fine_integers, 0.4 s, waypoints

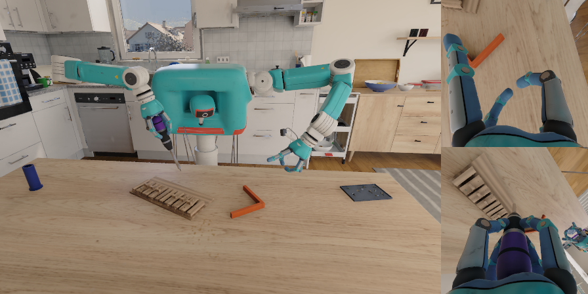R 346 -89 234, -1 33 -94, 17 93 32, 29, tips 0 -21 123, 20 0 122, 0 22 122, -22 0 122. L 313 362 96, 1 -57 -82, -85 -43 29, 13, tips 0 13 111, 93 0 111, 0 -13 111, -97 0 108. Base. Camera 1140 234 535, -91 -12 -40, -13 99 -2
34572,-8892,23368,-2589,-30502,-5125,2892,0,-2071,12294,2030,0,12204,0,2162,12223,-2199,0,12247,31252,36246,9583,22627,-12657,4068,1286,0,1320,11097,9339,0,11107,0,-1306,11095,-9651,0,10832,0,0,0

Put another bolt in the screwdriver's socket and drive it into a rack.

35283,-14031,22885,-2660,-31074,-1278,1426,-200,-75,11195,-163,500,11007,-900,-1045,10172,1101,500,10145,30477,45417,8232,25768,-9389,2035,1294,0,1328,11101,9594,0,10861,0,-1319,11090,-9577,0,10844,9,3,-6
